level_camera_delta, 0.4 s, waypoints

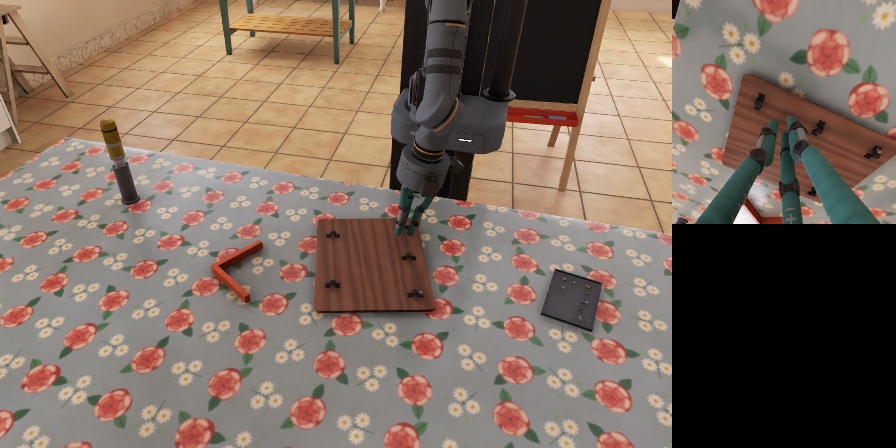R 147 715 929, -16 99 7, 90 17 -39, 18. Base. Camera 766, -1 60 80, 100 1 0

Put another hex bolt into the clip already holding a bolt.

R496503501491553484500 B500500500
